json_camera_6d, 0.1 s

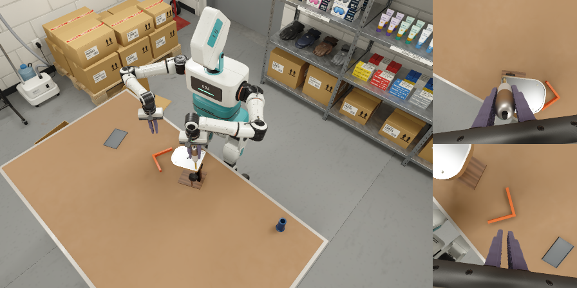R -353 -76 1819, 0 61 79, -100 5 -4, 12. L -108 60 1594, 0 62 79, -100 -5 4, 33. Base. Camera 1615, 0 -61 -79
{"right": {"position": [-0.353, -0.076, 1.819], "rotation": [0.063, 0.791, -0.608, -0.998, 0.047, -0.041], "gripper": 0.012}, "left": {"position": [-0.108, 0.060, 1.594], "rotation": [-0.064, 0.786, -0.615, -0.998, -0.052, 0.037], "gripper": 0.033}, "base": [0.000, 0.000, 0.000]}

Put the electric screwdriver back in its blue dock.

{"right": {"position": [-0.353, -0.076, 1.819], "rotation": [0.063, 0.792, -0.608, -0.998, 0.047, -0.042], "gripper": 0.011}, "left": {"position": [-0.108, 0.062, 1.598], "rotation": [-0.064, 0.788, -0.613, -0.998, -0.052, 0.036], "gripper": 0.023}, "base": [0.000, 0.000, 0.000]}
